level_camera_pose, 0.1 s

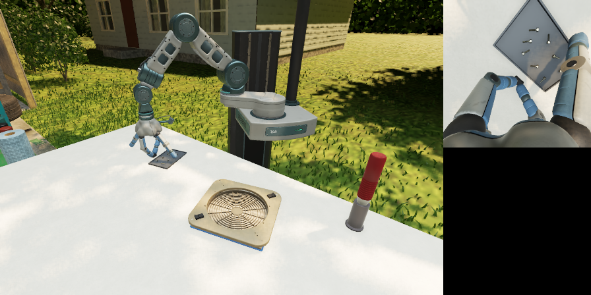R -307 501 911, 0 100 0, -44 0 -90, 5, tips 0 -13 157, 119 0 143, 0 10 158, -119 0 143. Base. Camera 523, 0 47 88, 100 0 0
R423625478500600500456500410005t500500500i500500500m500500500r500500500 B500500500

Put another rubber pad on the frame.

R423625478500600500456500410000t500508496i493500505m500485492r503500503
